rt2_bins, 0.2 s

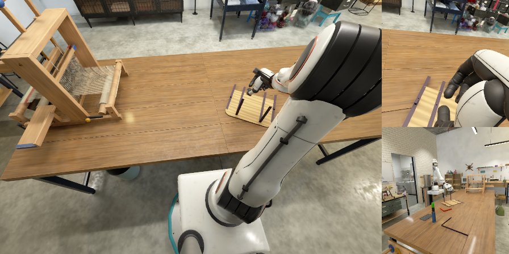R 602 -253 185, 25 28 -93, 85 -52 8, 5, tips 24 47 155, 25 87 157, 9 61 105, -14 57 94, -30 55 85. Base. Camera 10 147 789, 53 -6 -85, -12 -99 0

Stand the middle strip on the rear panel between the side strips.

0 149 109 112 118 133 142 246 128 128 128 128 128 128 128 128 128 128 128 128 128 128 128 128 128 128
